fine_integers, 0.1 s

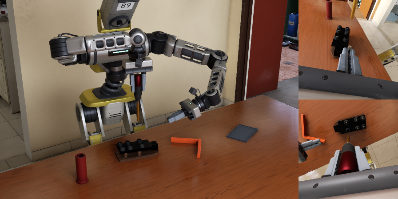R 412 -43 289, 0 0 -100, -11 -99 0, 32. L 424 100 128, -10 -93 -36, -99 12 -3, 4. Base. Camera 1903 -668 916, -84 38 -39, 41 91 0
41159,-4288,28890,-31349,1673,27,3198,42350,9967,12759,13587,-15717,9660,364,0,0,0

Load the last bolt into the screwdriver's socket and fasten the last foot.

41146,-4282,28958,-31345,1672,30,2159,42161,5203,12292,12653,-14266,10384,589,-1,2,2
